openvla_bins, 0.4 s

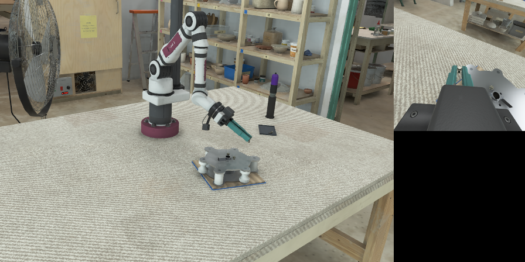R 190 24 1434, 73 65 -20, -45 25 -85, 11. Camera 1419, 6 -93 -37

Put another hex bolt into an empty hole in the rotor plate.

83 140 97 131 181 144 21
